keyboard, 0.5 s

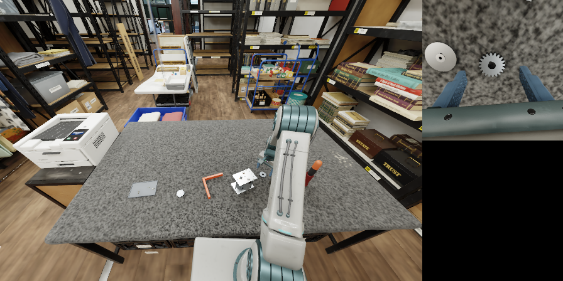R 330 711 536, 1 100 0, -70 0 72, 75. Base. Camera 764, 0 66 75, 100 0 0

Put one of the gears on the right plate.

> f17 s1 q6
